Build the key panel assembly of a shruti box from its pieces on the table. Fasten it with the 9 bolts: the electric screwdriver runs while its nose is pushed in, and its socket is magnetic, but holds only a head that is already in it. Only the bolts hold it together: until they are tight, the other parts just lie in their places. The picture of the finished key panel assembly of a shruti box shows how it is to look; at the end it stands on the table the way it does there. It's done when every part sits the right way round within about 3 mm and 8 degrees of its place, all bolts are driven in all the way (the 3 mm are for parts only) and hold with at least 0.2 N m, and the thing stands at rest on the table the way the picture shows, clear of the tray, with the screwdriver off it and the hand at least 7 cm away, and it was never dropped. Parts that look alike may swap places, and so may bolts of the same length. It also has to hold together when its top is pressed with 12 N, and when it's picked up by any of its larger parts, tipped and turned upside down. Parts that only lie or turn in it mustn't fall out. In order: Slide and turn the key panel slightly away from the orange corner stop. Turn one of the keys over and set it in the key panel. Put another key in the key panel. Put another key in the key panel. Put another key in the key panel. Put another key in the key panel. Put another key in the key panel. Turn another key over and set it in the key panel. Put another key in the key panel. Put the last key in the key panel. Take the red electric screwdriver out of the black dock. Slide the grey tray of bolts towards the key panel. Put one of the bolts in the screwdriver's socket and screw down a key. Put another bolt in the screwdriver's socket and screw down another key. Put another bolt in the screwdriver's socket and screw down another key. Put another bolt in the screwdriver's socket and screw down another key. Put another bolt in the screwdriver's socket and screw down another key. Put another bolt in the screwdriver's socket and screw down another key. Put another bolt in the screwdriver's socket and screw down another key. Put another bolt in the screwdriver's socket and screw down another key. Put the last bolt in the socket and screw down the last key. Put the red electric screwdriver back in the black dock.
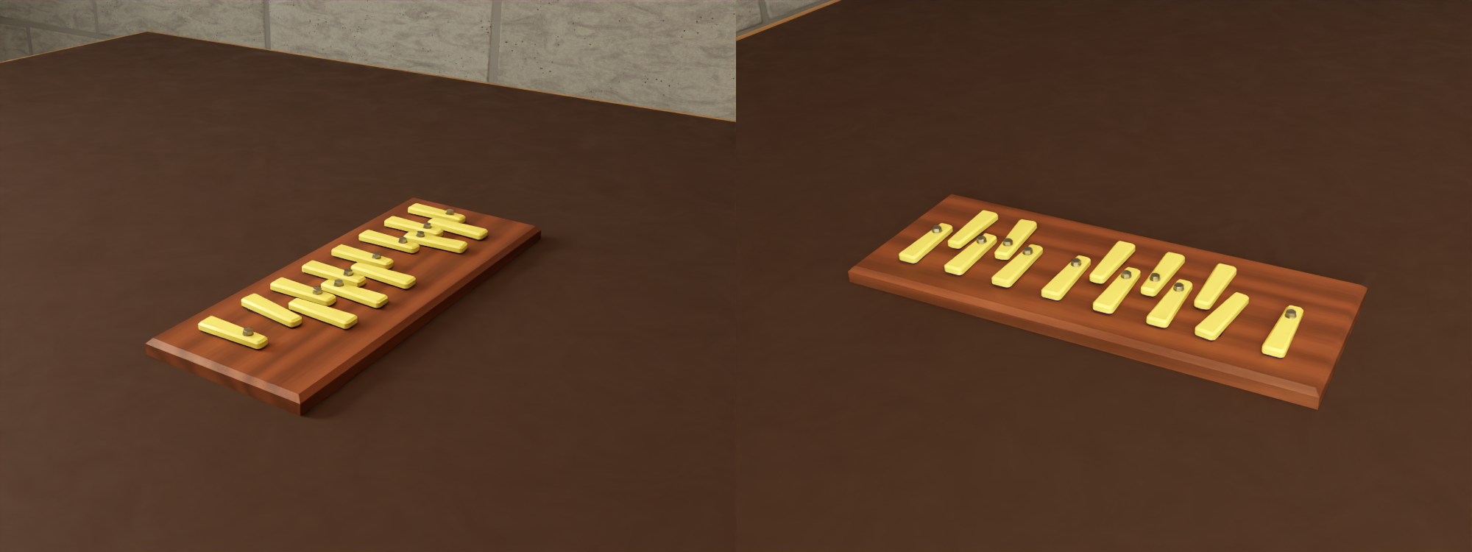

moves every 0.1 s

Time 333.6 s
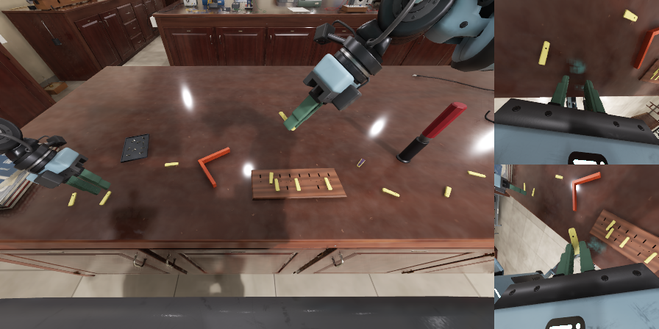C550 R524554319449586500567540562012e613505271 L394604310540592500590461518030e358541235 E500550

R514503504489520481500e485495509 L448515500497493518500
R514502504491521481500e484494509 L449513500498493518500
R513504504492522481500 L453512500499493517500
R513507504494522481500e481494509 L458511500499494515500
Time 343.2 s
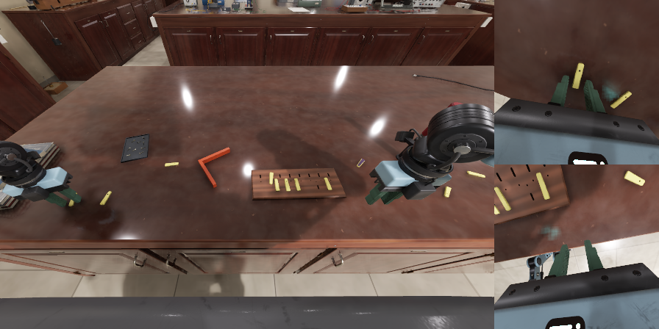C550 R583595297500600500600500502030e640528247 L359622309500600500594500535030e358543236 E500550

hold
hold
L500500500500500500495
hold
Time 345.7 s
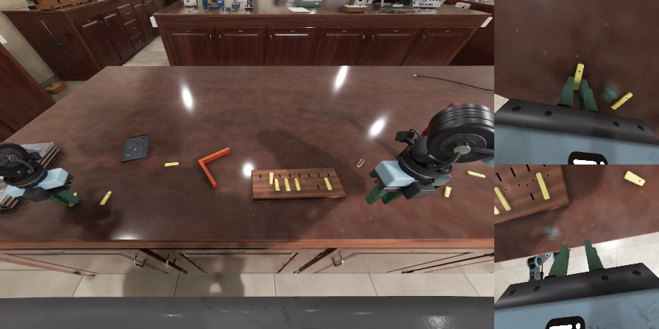C550 R583595297500600500600500502030e640528246 L359623309500600500594500535012e358543237 E500550

L502484500500501500500
L509480502500506500500
L519480504500512500500
L533485506500521500500
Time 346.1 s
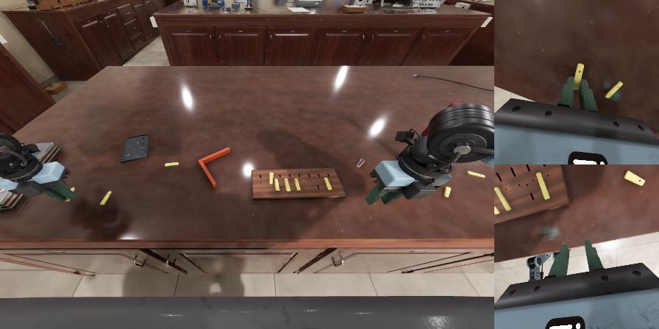C550 R583595297500600500600500502030e640528247 L362616310500600500596500530012e358542236 E500550

L544492507500528500500
L549497508500532500500
L550499508500533500500e507497520
L550499508500533500500
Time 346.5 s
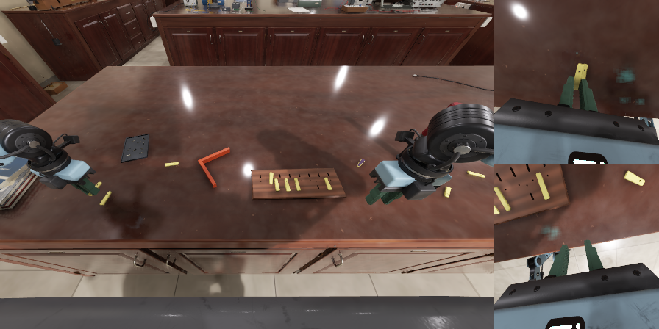C550 R583595297500600500600500502030e640528246 L384612314499600500598501481012e360541242 E500550

L550499508500532499500
L550500507499532499500
L550500508500532500500
L550500508500533500500
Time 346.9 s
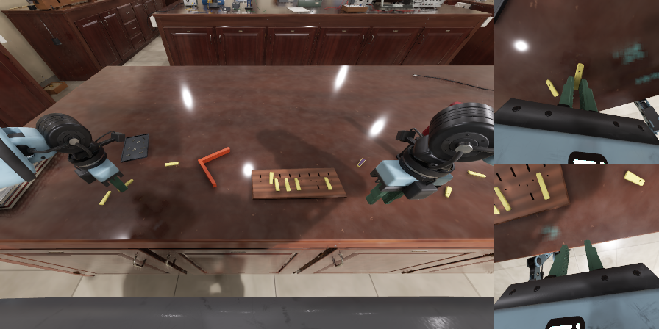C550 R583595297500600500600500502030e640528246 L405612317500600500578500437012e366541253 E500550

L549501507500533500500e519498529
L550500508500532499500
L550500509500532499500
L550501508500533500500
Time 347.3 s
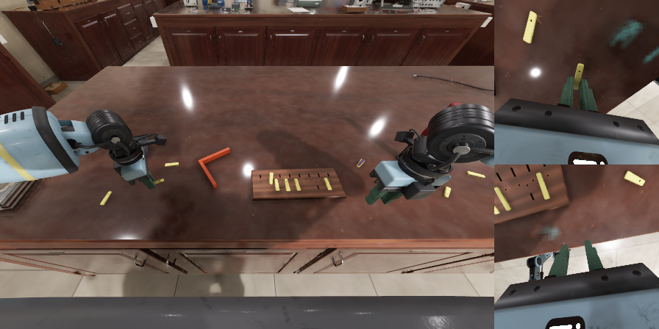C550 R583596297500600500600500502030e640528247 L427613321500600500539500408012e375541267 E500550

L550499508500533500500e529498530
L550499507500532500500
L550499507500532500500
L551499507500533499500
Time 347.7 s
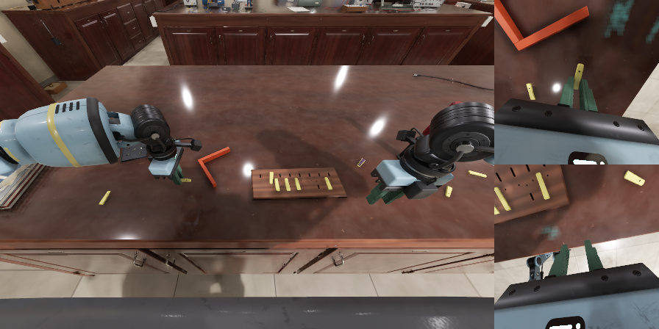C550 R583595297500600500600500502030e640528246 L449611324499600500490500400012e389541279 E500550

L550500508500533499500
L550500508500532500500
L551499508501532500500e543499520
L550499508501532500500
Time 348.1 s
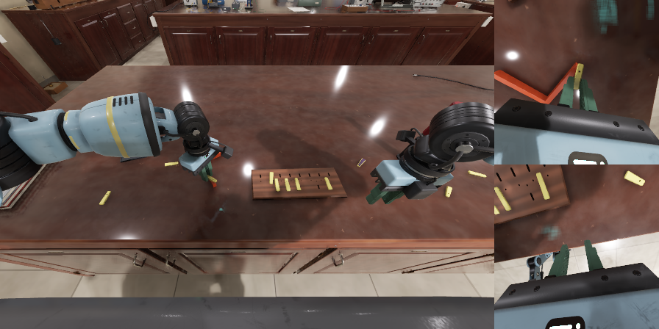C550 R583595297500600500600500502030e640528246 L471612328499600500444499417012e406542289 E500550

L549500508500532499500
L547501507500531499500
L544500507500529500500
L541500506501527500500
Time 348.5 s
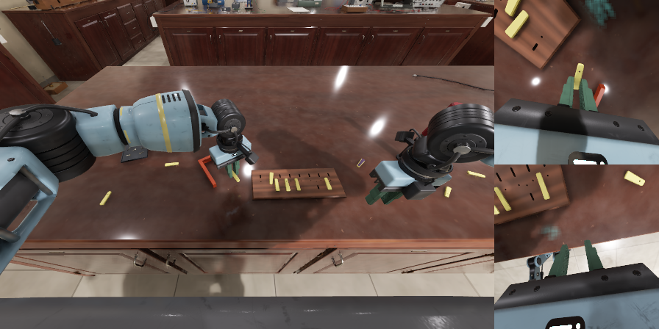C550 R583595297500600500600500502030e640528246 L491612331500600499413499451012e425544294 E500550

L537501505501525500500
L533501505500522500500
L529503505500519500500
L525505504500517499500
